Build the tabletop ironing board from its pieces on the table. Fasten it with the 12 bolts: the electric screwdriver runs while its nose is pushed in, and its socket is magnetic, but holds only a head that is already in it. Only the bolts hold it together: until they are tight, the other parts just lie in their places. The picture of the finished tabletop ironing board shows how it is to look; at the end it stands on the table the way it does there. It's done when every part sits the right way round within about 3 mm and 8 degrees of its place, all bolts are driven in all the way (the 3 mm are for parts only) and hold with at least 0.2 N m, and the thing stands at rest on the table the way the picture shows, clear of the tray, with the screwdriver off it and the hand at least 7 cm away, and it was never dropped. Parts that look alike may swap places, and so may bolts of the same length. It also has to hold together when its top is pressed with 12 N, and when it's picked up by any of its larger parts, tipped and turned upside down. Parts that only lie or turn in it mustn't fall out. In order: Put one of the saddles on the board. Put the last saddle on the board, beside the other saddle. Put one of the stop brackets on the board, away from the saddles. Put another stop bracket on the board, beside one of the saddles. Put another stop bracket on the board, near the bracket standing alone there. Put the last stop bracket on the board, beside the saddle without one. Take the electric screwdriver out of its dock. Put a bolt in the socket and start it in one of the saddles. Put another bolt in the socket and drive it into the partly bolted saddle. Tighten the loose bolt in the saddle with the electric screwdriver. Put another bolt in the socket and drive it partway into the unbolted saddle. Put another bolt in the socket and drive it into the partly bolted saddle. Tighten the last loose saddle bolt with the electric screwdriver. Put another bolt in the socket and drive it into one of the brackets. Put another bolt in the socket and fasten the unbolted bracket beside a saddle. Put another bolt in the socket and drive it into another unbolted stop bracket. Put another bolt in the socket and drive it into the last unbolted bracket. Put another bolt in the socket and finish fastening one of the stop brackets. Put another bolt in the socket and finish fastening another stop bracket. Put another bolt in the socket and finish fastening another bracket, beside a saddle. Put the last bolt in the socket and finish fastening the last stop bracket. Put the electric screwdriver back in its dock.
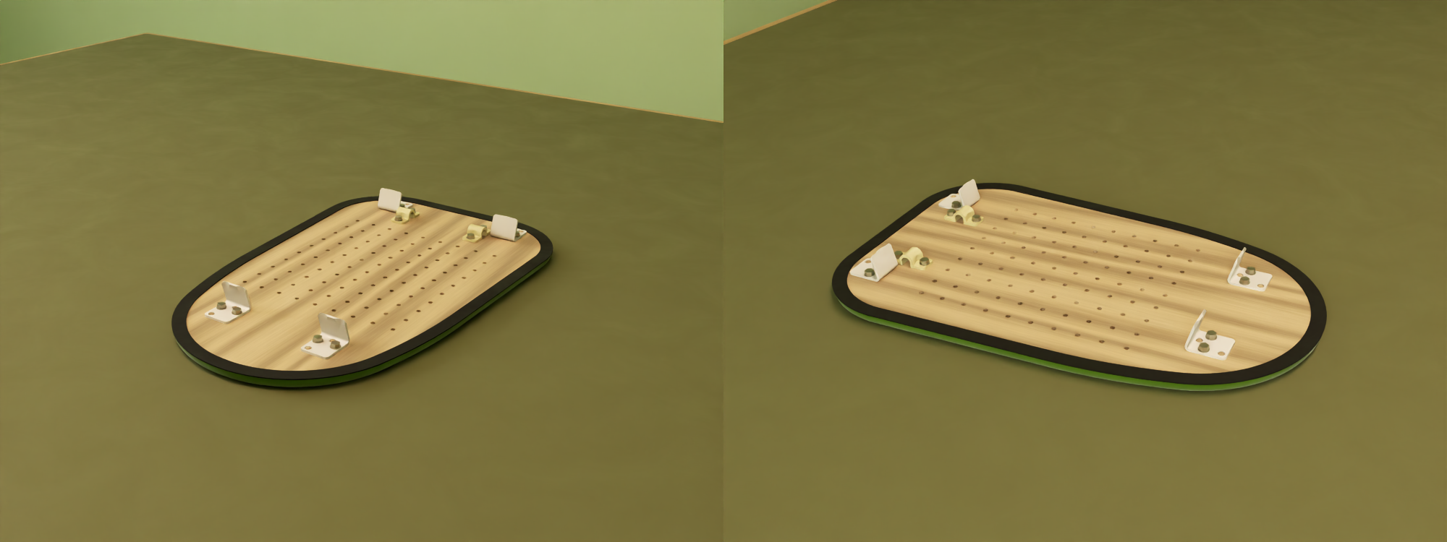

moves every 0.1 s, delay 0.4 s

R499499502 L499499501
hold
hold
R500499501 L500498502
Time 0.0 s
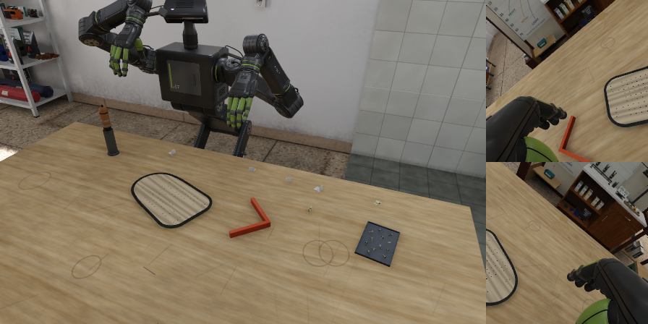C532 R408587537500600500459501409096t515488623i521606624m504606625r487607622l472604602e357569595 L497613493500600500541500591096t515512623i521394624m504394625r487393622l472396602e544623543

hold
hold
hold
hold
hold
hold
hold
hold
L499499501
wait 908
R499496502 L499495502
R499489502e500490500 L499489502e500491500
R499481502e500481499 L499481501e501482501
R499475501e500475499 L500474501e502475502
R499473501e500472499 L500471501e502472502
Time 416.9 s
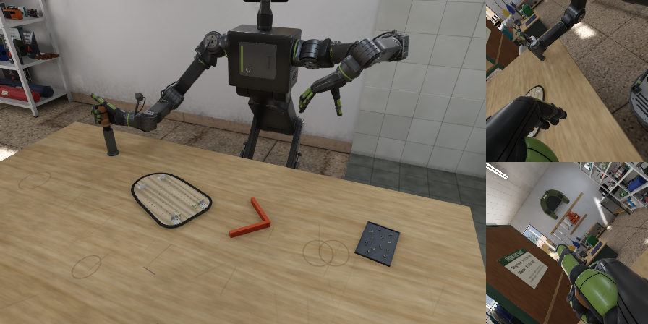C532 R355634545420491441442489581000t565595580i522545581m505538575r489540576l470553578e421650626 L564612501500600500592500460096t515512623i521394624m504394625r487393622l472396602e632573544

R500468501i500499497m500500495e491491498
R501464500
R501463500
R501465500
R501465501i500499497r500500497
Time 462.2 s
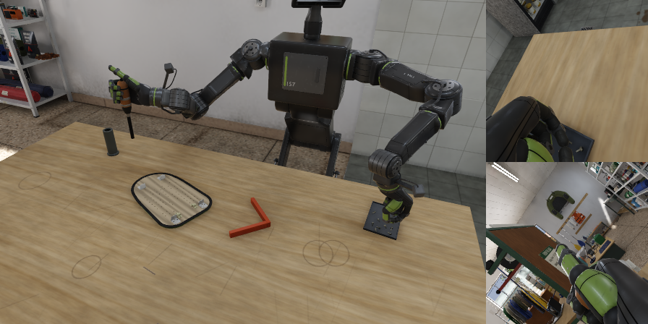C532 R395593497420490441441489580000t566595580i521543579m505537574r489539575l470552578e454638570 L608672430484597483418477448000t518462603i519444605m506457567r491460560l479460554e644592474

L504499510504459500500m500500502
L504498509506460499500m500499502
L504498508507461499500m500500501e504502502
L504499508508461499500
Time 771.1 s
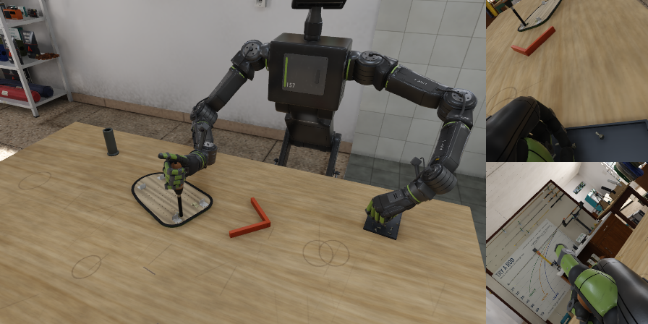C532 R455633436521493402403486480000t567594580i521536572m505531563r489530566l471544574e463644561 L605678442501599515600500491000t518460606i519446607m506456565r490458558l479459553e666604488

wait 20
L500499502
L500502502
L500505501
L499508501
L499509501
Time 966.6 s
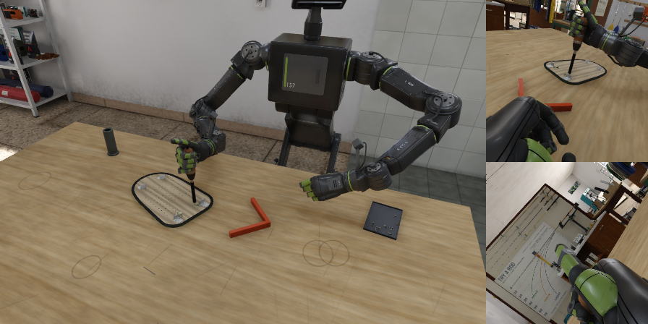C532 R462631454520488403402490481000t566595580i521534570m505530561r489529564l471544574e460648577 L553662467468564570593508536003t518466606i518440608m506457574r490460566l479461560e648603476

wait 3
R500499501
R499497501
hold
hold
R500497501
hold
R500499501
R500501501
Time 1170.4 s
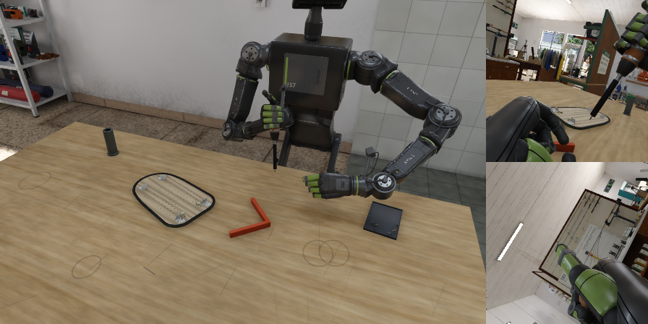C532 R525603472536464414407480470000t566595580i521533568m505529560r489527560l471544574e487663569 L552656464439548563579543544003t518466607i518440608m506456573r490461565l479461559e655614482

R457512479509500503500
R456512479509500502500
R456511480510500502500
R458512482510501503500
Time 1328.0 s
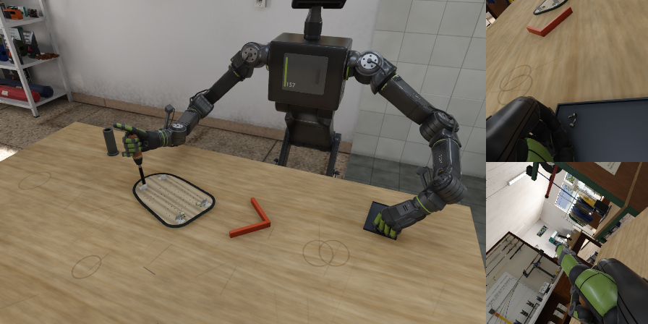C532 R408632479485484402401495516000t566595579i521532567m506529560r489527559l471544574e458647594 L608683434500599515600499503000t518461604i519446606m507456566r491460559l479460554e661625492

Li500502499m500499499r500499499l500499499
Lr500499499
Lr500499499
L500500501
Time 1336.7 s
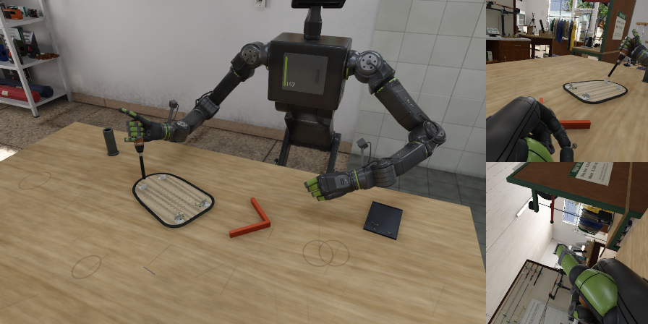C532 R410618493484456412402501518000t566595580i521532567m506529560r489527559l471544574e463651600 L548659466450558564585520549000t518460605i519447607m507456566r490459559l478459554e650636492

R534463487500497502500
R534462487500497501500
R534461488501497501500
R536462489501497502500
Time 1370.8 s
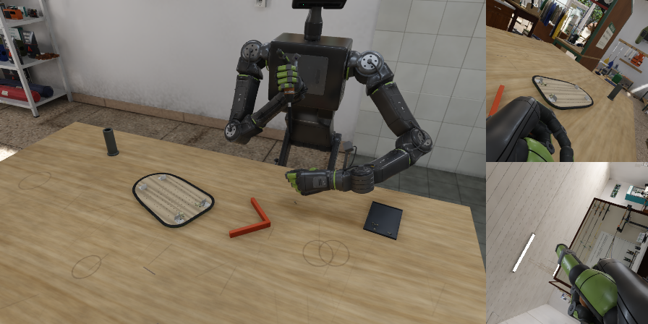C532 R541575491534453419406478473000t566595580i521532567m506529560r489527559l471544573e496657550 L539655473455537582589507545000t518459606i519447607m507456567r490459560l478459554e642639489

R489501499 L500502502i499494501l501502503e506478488
L500499501498500500500m500500503l501501503e507476488
Lt500502501r500500502l500500502e505476489
Le503476489
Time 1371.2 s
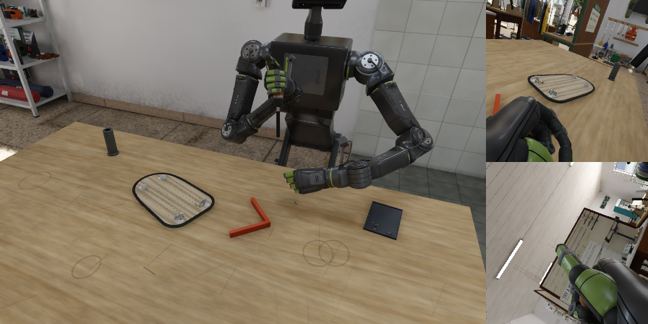C532 R528579487522458412403481484000t566595580i521532567m506529560r489527559l471544573e492658553 L539659473468563571594515529000t517458605i519447607m507456570r490459561l478460555e641634485

L500499501t500501500r500501501l500500501e501476490
Lr500501501e500477491
R500499502 Le499477491
Le497479491
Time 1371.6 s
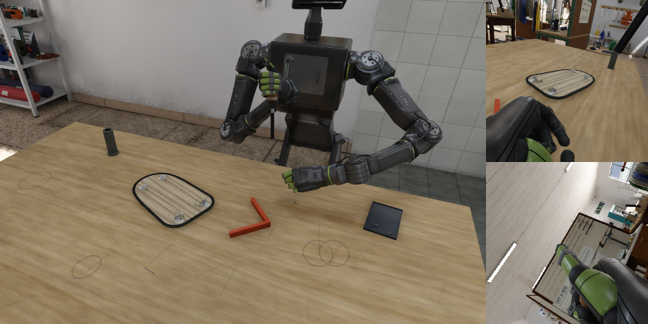C532 R527579487521458412403482485000t566595580i521532567m506529560r489527559l471544573e492658553 L540659473469566569595516528000t517463606i519442608m507456574r490459565l479461559e643623480

Le496479492
Le495479492
Le494479493
Le493480493
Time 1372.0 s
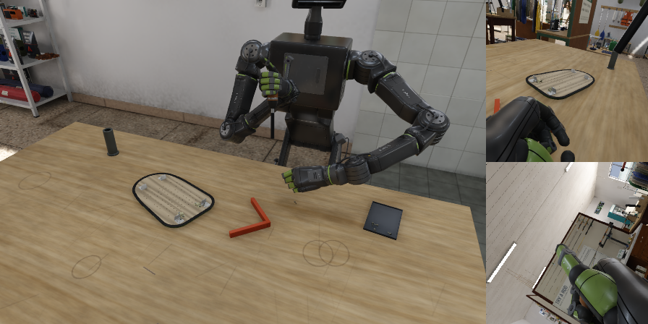C532 R527580487521458412403482485000t566595580i521532567m506529560r489527559l471544573e492658553 L540660473468566569595516528000t517464606i519442608m507456574r490460566l479461559e643613476

Re499498498 L499499501500500500500e492480494
Le491481494
Re499498500 Le490480495
L500499501e489481495
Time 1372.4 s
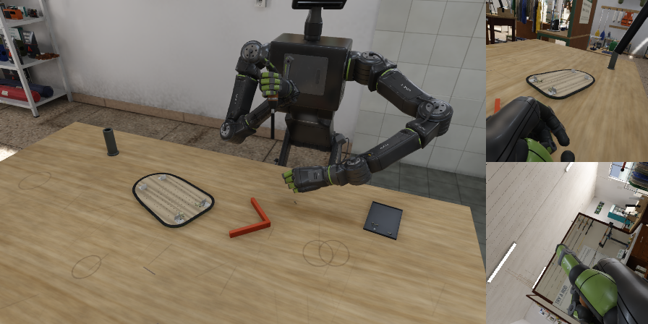C532 R527579487521458412403482485000t566595580i521532567m506529560r489527559l471544573e492658553 L540659473468565569595516528000t517464606i519442608m507456574r490460566l479461559e641604473

R498499501501501500500 L500498500498500499500t500502500i499498500e489480496
R483506497503506500500e494500506 L502507499486500495500
R466512493505511499500 L502512498471500490500i500498500
R456516492507513498500 L504518497467494484500
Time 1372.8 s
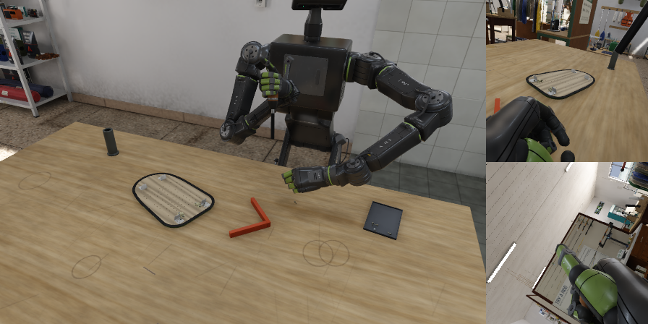C532 R527579487521458412403482485000t566595580i521532567m506529560r489527559l471544573e492658553 L540659473468565569595516528000t517464606i519442608m507456574r490460566l479461559e637596471

R455511494506513498500 L504513494470487482500
R466509497505510499500 L505511494480488486500
R479505499503507499500 L504508495489492492500
R488502499502505499500e496498500 L503507496495493495500e490494500
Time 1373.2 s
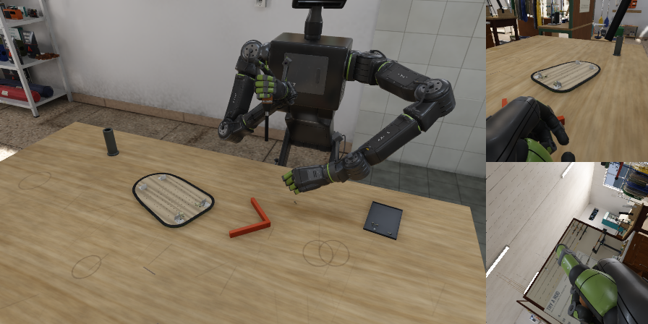C532 R517584485511463408401483495000t566595580i521532567m506529560r489527559l471544573e488658557 L541665471475584548596514525002t517466606i518440608m507456574r490460566l479461559e634584471

R490502499502504499500 L504507498497494495500e497502499
R489502500502504499500 L505509499497494493500
R488502501502504499500 L505510500496494492500
R488501501502503500500 L503508500496495494500
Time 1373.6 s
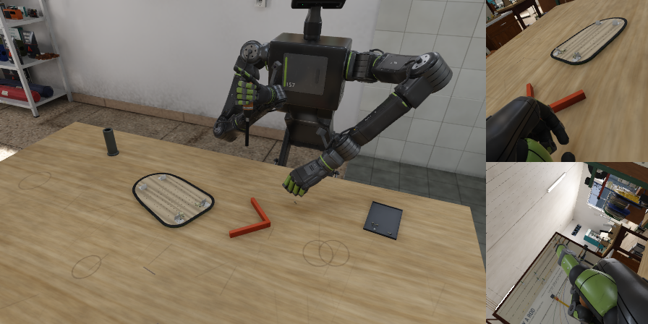C532 R504588484498468405401485507000t566595580i521532567m506529560r489527559l471544573e485658560 L543670468485596521593507537003t517466606i518440608m507456574r490460566l479461559e626572471

R484502501503504500500 L501507499497496496500
R471507502504508499500 L501512499498497498500
R458511503505512498500 L501515499
R454511504505514498500e486498511 L500510500
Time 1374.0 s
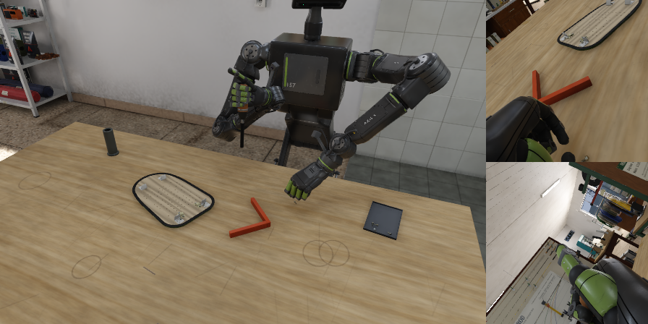C532 R499589483492470405402486512000t566595580i521532567m506529560r489527559l471544573e483658561 L544673466491598515590501545003t517466606i518440608m507456574r490460566l479461559e625574471

R455510506505515498500
R454510509505515498500 L500499501
R454509512505514498500e486496512
R453508515505514498500
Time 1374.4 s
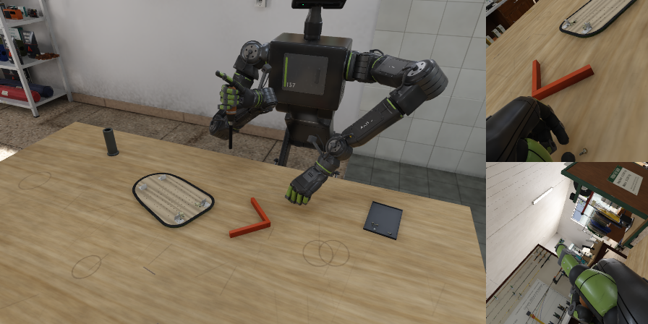C532 R484593484479476405404487524000t566595580i521532567m506529560r489527559l471544573e478657565 L545679465493599513588500548003t517466606i518440608m507456574r490460566l479461559e625579470

R452506517504515498500
R454505518504514497500e487495512
R459505517504513498500
R469503514503510499500
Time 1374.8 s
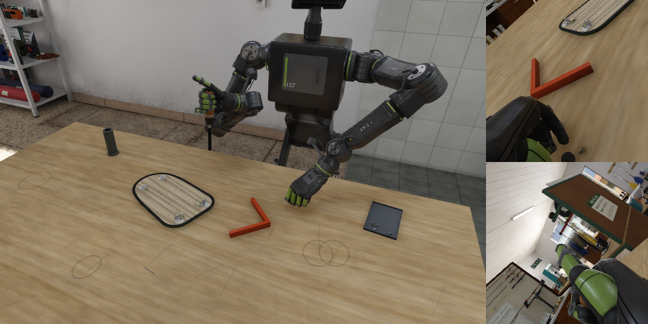C532 R464598489459483410411487543000t566595580i521532567m506529560r489527559l471544573e472656571 L545679465493599513588500548003t517466606i518440608m507456574r490460566l479461559e625579470

R479502510502507499500
R490500505501504499500
hold
hold
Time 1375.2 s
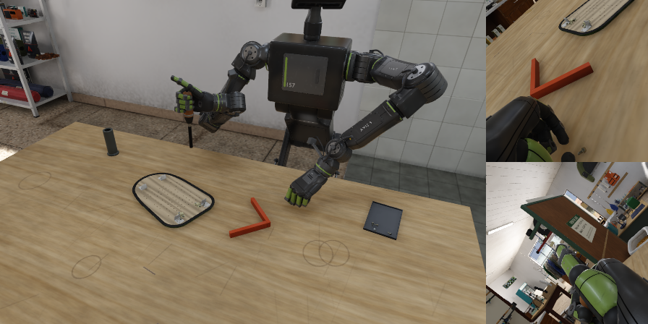C532 R444601497442488419420487559000t566595580i521532567m506529560r489527559l471544573e468654577 L545679465493599513588500548003t517466606i518440608m507456574r490460566l479461559e625579470

hold
hold
hold
hold
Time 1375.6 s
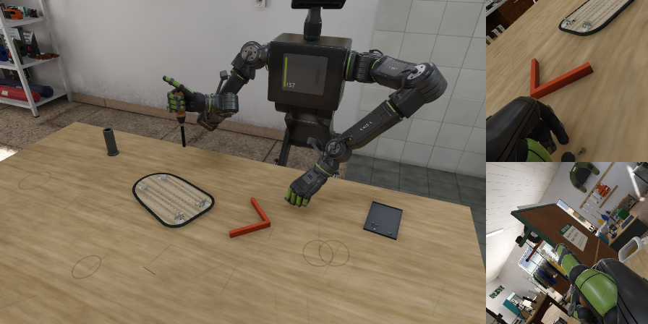C532 R440602498438489422423487563000t566595580i521532567m506529560r489527559l471544573e467654578 L545679465493599513588500548003t517466606i518440608m507456574r490460566l479461559e625579470

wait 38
L500501504e502506499
L499505509e506515499
L499507509
L500506505e504514499
Re498497500 L499503501
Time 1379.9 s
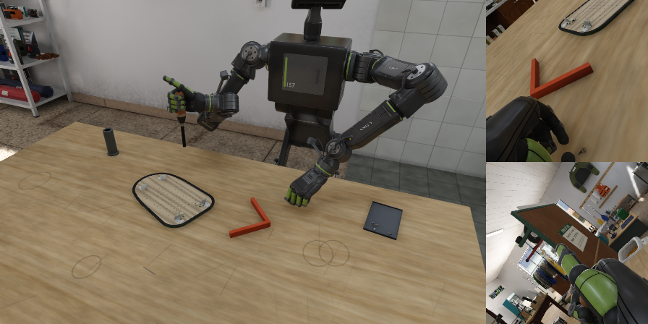C532 R440602498438489422423487563000t566595580i521532567m506529560r489527559l471544573e467654578 L545680466493599513588500548003t517466606i518440608m507456574r490460566l479461559e625580470

L500504500e503510500
L501505501
L500501500e502507500
L500502500
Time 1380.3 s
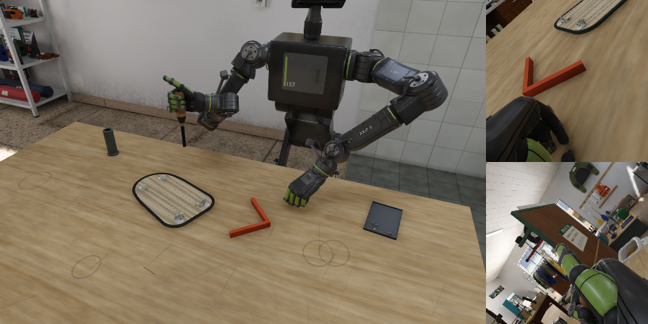C532 R440602498438489422423487563000t566595580i521532567m506529560r489527559l471544573e467653578 L544682468493599513588500548003t517466606i518440608m507456574r490460566l479461559e627585469

L500502500e503507500
Re499502498
Lt500501501
hold
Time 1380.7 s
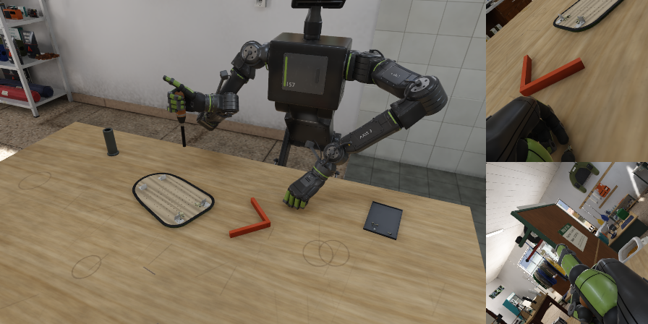C532 R440602498438489422423487563000t566595580i521532567m506529560r489527559l471544573e467653578 L544684468493599513588500548002t517466606i518440608m507456574r490460566l479461559e628589469

R500497501
Li499499502
Lt500501502
Lt500502502
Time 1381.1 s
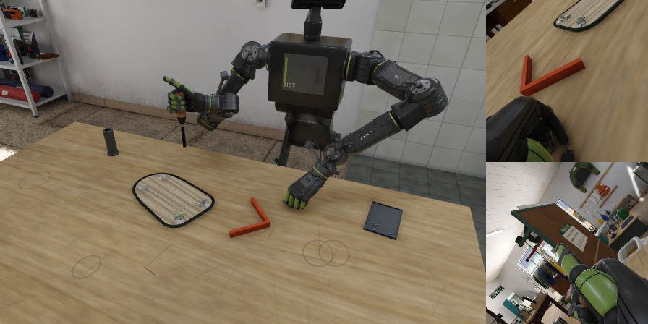C532 R440602498438489422423487563000t566595580i521532567m506529560r489527559l471544573e467654578 L544684468493599513588500548002t517465605i519440607m507456574r490460566l479461559e629590469

Lt500501502i499500501
Lt500499500i500501500
Lt501497499i501503499m500500498r500500498l500499498
Lt501496498i501504498m500500497r500500497l500500497
Lm500500497l501500497
Lt500497499i500502499m500500497r500500497l501500497
Lm500500497r500500497
L501500501i500501500m500500497r500500497l500500498
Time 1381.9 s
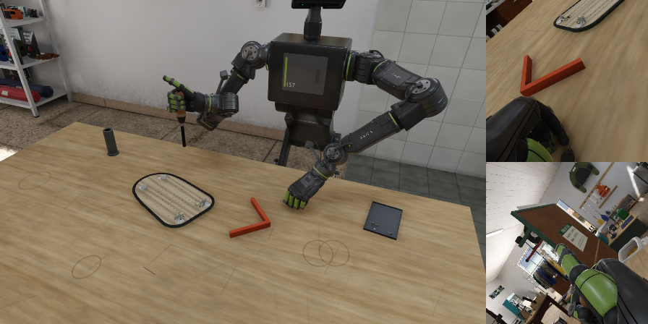C532 R440602498438489422423487563000t566595580i521532567m506529560r489527559l471544573e467654578 L544684468493599513588500548000t518463605i519443606m507456572r490460564l479461558e629590469

Li500502500m500500497r500500497l500500498
Lt500499500m500500497l500500498
Lt500498500m500500497r500499497l500499498
Lm500500497
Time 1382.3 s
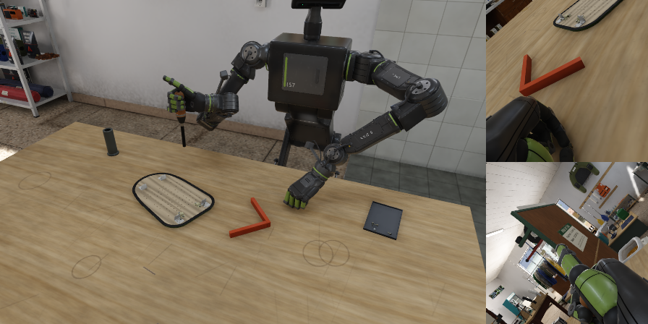C532 R440602498438489422423487563000t566595580i521532567m506529560r489527559l471544573e467654578 L544684468493599513588500548000t518461604i519445605m507456568r490460561l480461555e629590469

Li500502500m500499498
Lm500499498r499499499l500499499
hold
Lt500498500r499499499
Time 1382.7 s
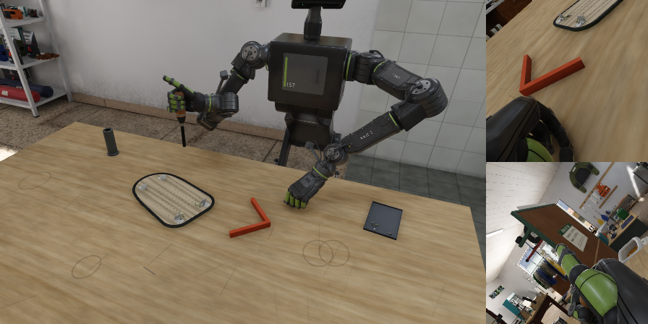C532 R440602498438489422423487563000t566595580i521532567m506529560r489527559l471544573e467654578 L544684468493599513588500548000t518460604i519446606m507456565r491459557l479460552e629590469

Lr500499499l500499500
hold
L501499501m500500501r500499500
L501496501t500499500i500501500r500500501l500500501e502501500
Re500500500 L501491501m500500502
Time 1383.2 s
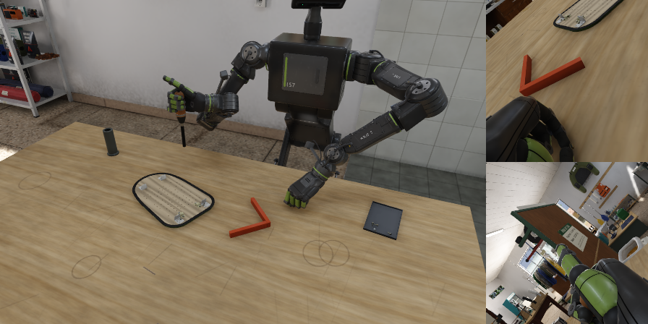C532 R440602498438489422423487563000t566595580i521532567m506529560r489527559l471544573e467654578 L544684468493599513588500548000t518460605i519446606m507455563r490458556l479459551e629590469

L501487500m500500502r500500502l501501502e505495501
Re500504497 L502488501m500501502
L500485500m500501502r500500501
L501494502r500501501e501497501
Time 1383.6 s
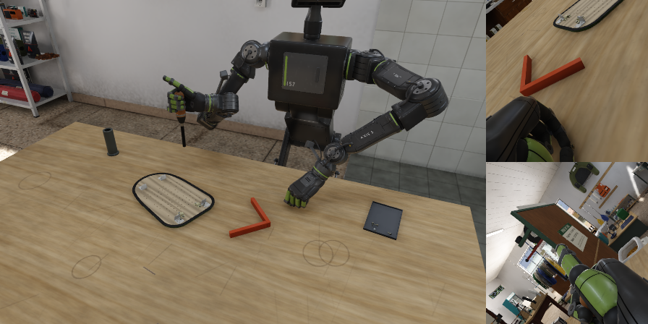C532 R440602498438489422423487563000t566595580i521532567m506529560r489527559l471544573e467653578 L544682468493599513588500548000t518460605i519446607m507455564r490458557l478458552e630589470

Re499499499 L499494500500500500500l500500501
Lm499500501
hold
Lr500500501
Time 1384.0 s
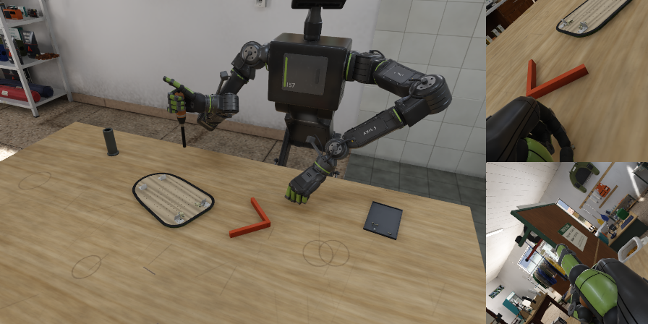C532 R440602498438489422423487563000t566595580i521532567m506529560r489527559l471544573e467654577 L544678468493599513588500548000t518460605i519446607m507456566r490458559l479459553e632587470

Lm500500501
hold
hold
hold
